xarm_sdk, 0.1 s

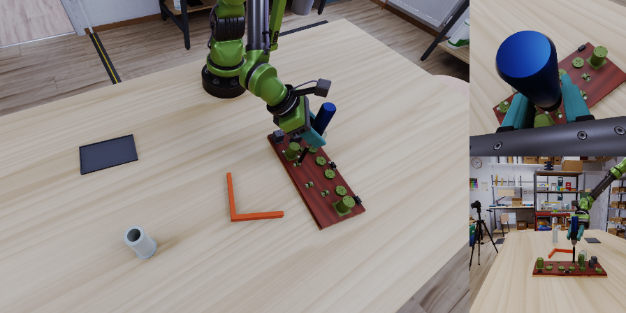R 424 8 151, 46 60 -65, 79 -61 -1, 37. Camera 622 -380 588, -45 34 -83, 52 85 7
arm.set_servo_cartesian([424.2, 8.1, 151.2, -179.3, -49.5, 51.6])
arm.set_gripper_position(331)

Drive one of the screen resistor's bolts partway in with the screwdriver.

arm.set_servo_cartesian([429.2, 9.8, 161.9, -179.5, -49.6, 51.8])
arm.set_gripper_position(6)
